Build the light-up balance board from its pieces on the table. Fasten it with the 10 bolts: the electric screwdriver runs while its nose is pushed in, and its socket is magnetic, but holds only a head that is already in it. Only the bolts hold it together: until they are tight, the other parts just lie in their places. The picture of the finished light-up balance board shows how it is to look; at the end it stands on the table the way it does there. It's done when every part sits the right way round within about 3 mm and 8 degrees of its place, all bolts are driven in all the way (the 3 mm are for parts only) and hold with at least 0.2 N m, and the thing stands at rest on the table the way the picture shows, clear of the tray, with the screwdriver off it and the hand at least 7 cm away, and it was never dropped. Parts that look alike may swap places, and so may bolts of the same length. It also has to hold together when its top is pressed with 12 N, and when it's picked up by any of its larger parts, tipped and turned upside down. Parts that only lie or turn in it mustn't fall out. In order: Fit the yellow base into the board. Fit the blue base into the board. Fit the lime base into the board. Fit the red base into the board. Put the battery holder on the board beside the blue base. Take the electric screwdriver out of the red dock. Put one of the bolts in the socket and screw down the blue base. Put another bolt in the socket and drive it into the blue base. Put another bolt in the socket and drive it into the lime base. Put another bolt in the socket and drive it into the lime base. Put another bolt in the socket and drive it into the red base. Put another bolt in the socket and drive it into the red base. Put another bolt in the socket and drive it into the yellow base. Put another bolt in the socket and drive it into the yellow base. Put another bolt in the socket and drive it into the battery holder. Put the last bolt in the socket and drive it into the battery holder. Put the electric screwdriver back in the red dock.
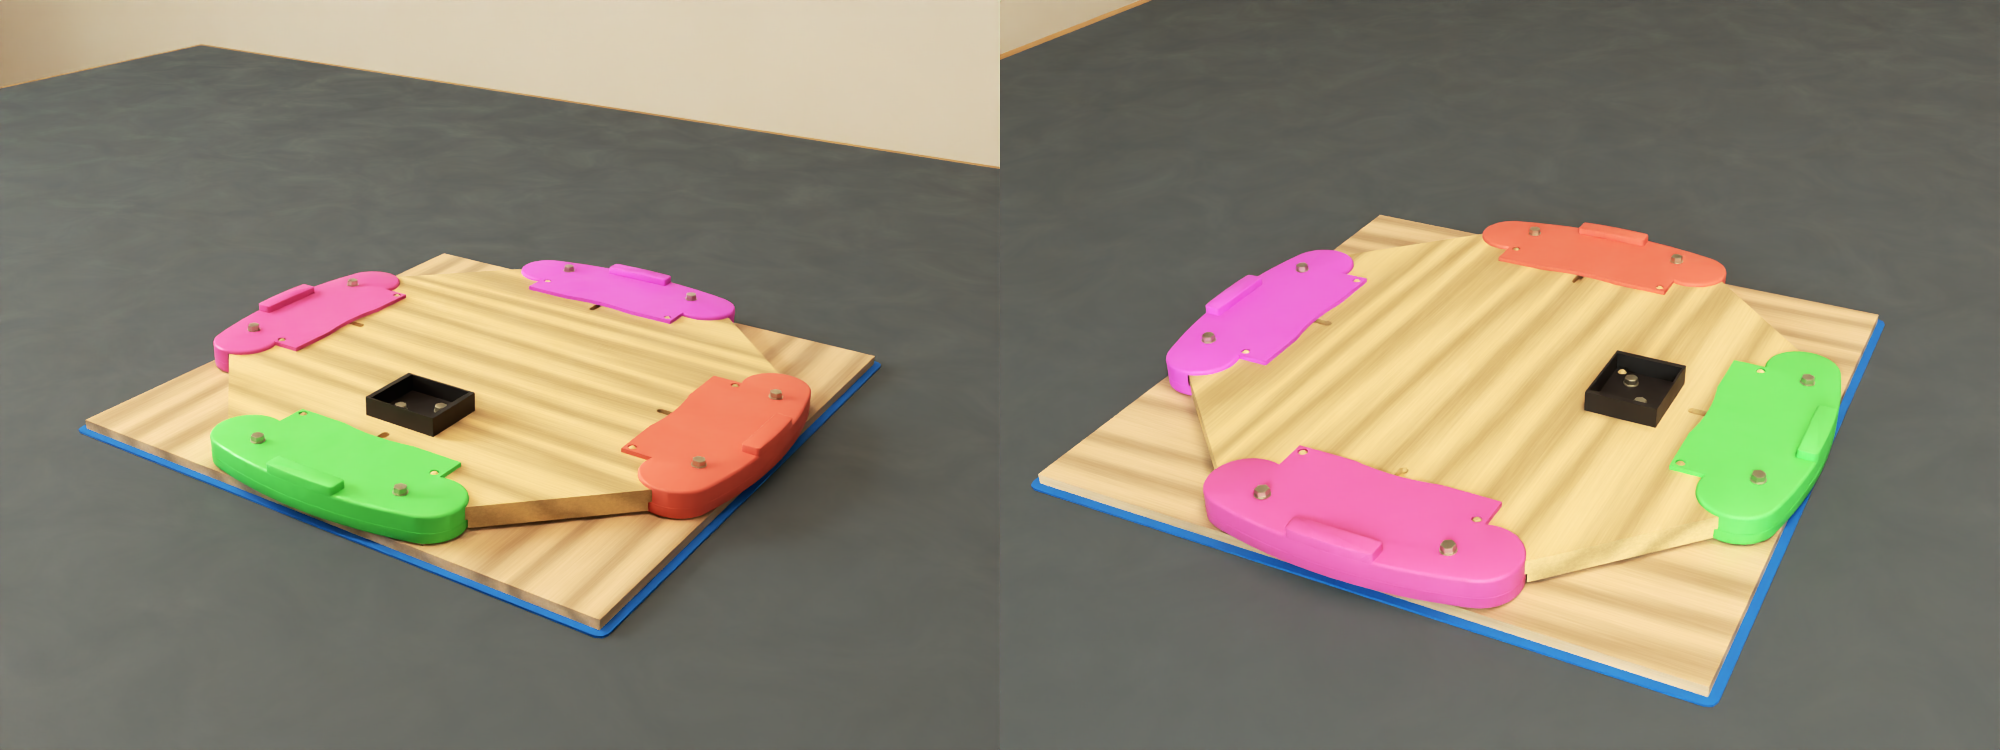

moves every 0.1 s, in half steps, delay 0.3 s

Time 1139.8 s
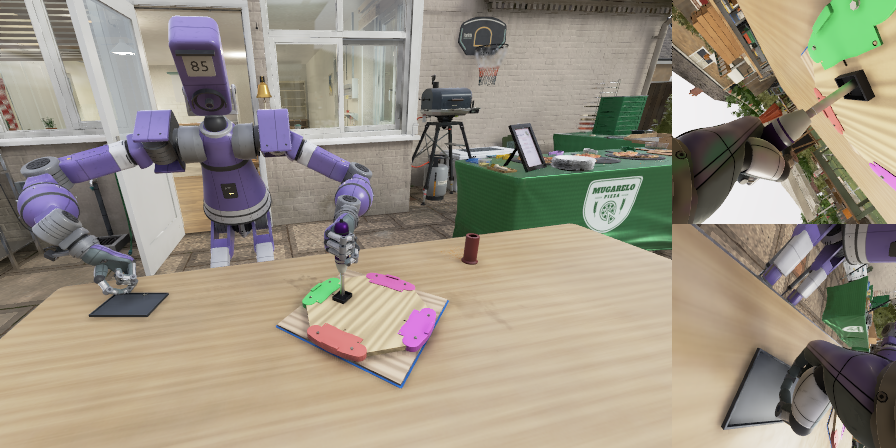C521 R361607417540572443553533578000t517540606i519550607m507544566r490541559e286540476 L511575399553508416585496553000t535436602i520463568m505464568r491467562e519560525

Lm501490491
hold
hold
hold
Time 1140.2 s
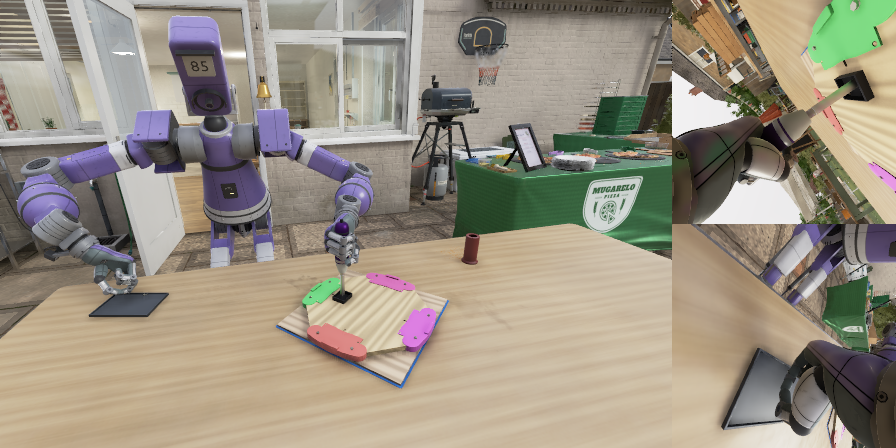C521 R361607417540572443553533578000t517540606i519550607m507544566r490541559e286540476 L512575399553508416585496553000t535436602i520463568m505464568r491467562e519560525

hold
hold
hold
hold
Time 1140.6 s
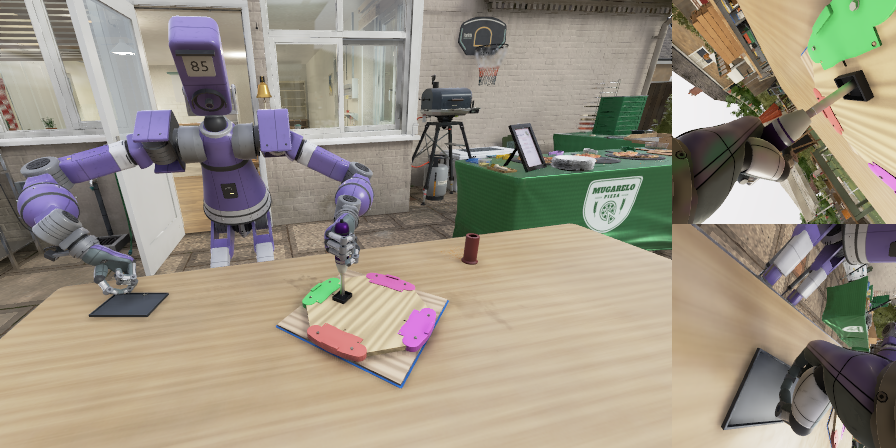C521 R361607417540572443553533578000t517540606i519550607m507544566r490541559e286540476 L512575399553508416585496553000t535436602i520463568m506464568r491467562e519560525

Lm500490492
hold
hold
hold
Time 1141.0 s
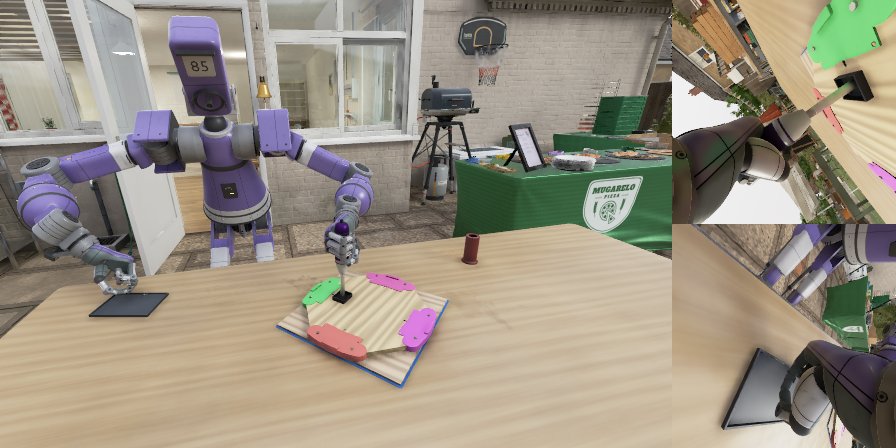C521 R361607417540572443553533578000t517540606i519550607m507544566r490541559e286540476 L512575399553508416585496553000t535436602i520463568m506464568r491467562e519560525

hold
hold
hold
Lm499490491
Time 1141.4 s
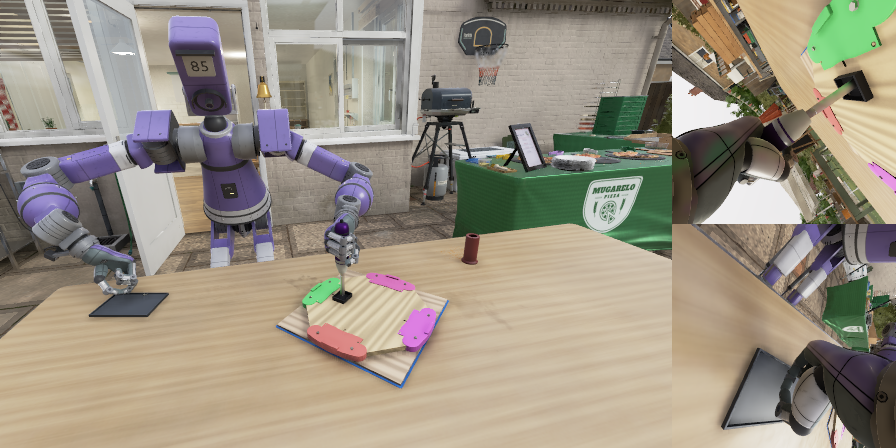C521 R361607417540572443553533578000t517540606i519550607m507544566r490541559e286540476 L512575399553508416585496553000t535436602i520463568m506464568r491467562e519560525

hold
hold
L499508502
hold
